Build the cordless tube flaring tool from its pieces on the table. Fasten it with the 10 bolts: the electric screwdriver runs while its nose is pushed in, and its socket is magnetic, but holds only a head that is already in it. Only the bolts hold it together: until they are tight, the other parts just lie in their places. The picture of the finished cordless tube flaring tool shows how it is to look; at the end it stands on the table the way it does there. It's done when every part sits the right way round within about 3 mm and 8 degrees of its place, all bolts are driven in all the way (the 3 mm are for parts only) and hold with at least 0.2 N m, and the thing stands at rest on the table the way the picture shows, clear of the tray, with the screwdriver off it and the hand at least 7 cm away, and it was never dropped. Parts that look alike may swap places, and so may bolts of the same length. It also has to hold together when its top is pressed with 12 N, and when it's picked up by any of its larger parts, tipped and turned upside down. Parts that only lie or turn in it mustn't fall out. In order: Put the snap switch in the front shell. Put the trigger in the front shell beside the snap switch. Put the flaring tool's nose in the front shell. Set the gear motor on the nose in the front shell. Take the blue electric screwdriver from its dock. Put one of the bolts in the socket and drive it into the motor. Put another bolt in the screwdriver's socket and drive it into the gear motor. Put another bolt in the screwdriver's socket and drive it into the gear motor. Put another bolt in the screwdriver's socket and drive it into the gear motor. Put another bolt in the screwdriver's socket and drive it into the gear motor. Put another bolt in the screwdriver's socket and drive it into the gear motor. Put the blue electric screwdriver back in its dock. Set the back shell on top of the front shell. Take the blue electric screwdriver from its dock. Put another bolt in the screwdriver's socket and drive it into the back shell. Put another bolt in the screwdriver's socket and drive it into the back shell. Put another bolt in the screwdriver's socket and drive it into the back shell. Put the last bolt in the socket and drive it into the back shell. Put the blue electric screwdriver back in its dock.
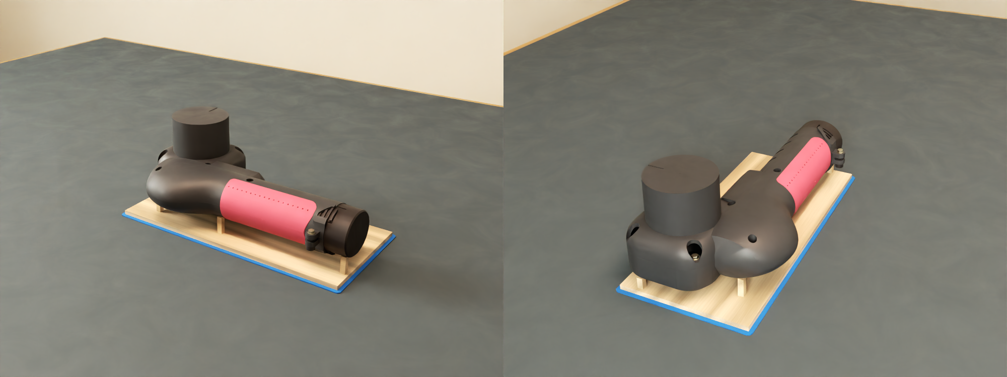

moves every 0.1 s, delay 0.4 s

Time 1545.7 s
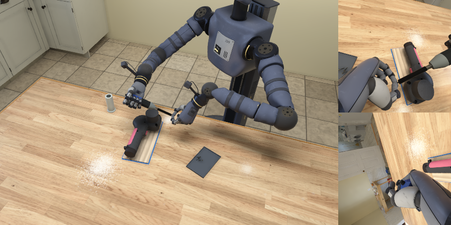C544 R461686448514468406445576466000t537564602i520537570m505536570r491534569l477532567e483709574 L504720462439564547526460588000t518461607i519449609m507455563r490457556l478458551e611682425

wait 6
Rr499508478
L500500501t501492495i501508495
Lt500499500i500501500
Rm501508481 Lt500501500i499499500
Lt500503500i497497500
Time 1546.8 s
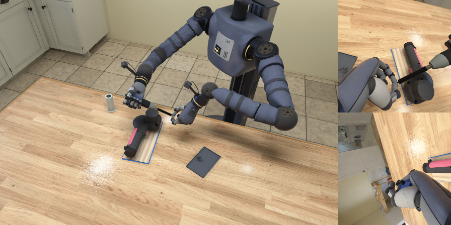C544 R461686448514468406446576466000t537564602i520537570m505536570r491534569l477532567e483709574 L504720462439564547526460588000t518461607i519449609m507455563r490457556l478458551e611682425

Lt500504500i499496500
Lt500508500i499490500m500501502r500501502l500501501
Lt500505500m500501506r500502503l501502504
Lt500502500i499495499m500502507r500502507l501503504
